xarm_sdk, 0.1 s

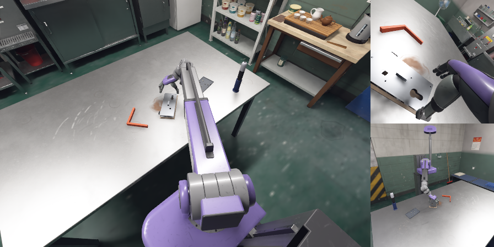R 740 -303 66, 0 0 -100, 68 73 0, 93, tips 15 -10 122, 21 104 119, 4 105 123, -12 104 120, -29 100 99. Base. Head -38 55. Camera 13 125 894, 45 -35 -82, -61 -79 0
arm.set_servo_cartesian([739.9, -303.4, 66.3, 179.9, -0.1, 137.3])
arm.set_gripper_position(850)
arm.move_thumb(15.1, -10.5, 121.9)
arm.move_index(21.4, 103.5, 119.0)
arm.move_middle(3.9, 105.4, 123.1)
arm.move_ring(-12.3, 104.2, 119.8)
arm.move_little(-29.0, 100.2, 99.2)
base.move(0.0, 0.0, 0.0)
head.move(-37.9, 55.0)

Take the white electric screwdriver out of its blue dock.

arm.set_servo_cartesian([739.6, -303.6, 66.8, 179.9, -0.1, 137.3])
arm.move_thumb(14.9, -9.7, 122.4)
arm.move_index(21.5, 103.4, 119.2)
arm.move_middle(4.4, 105.4, 123.1)
arm.move_ring(-12.2, 105.2, 119.4)
arm.move_little(-28.0, 101.8, 98.1)
base.move(0.0, -0.2, 0.0)
